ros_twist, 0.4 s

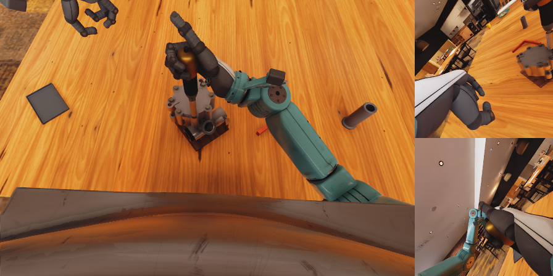R 356 94 339, -50 82 28, 87 48 14, 0, tips 68 94 79, 21 38 82, 5 30 70. L 541 278 259, 1 0 -100, -66 75 0, 8, tips 18 -30 107, 18 -64 108, 7 -43 74. Base. Head 3 66. Camera 121 3 595, 40 2 -92, 4 -100 0

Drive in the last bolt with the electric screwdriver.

right_twist: {linear: {x: 0.000, y: 0.000, z: -0.003}, angular: {x: 0.00, y: 0.00, z: 0.00}}
right_gripper: {position: 0.000}
right_thumb: {thumb_x: 0.000, thumb_y: 0.000, thumb_z: 0.000}
right_index: {index_x: 0.000, index_y: 0.000, index_z: 0.000}
right_middle: {middle_x: 0.000, middle_y: 0.000, middle_z: 0.000}
left_twist: {linear: {x: 0.000, y: 0.000, z: 0.000}, angular: {x: 0.00, y: 0.00, z: 0.00}}
left_gripper: {position: 0.008}
left_thumb: {thumb_x: 0.000, thumb_y: 0.000, thumb_z: 0.000}
left_index: {index_x: 0.000, index_y: 0.000, index_z: 0.000}
left_middle: {middle_x: 0.000, middle_y: 0.000, middle_z: 0.000}
cmd_vel: {linear: {x: 0.000, y: 0.000}, angular: {z: 0.000}}
head: {pan: 0.00, tilt: 0.00}
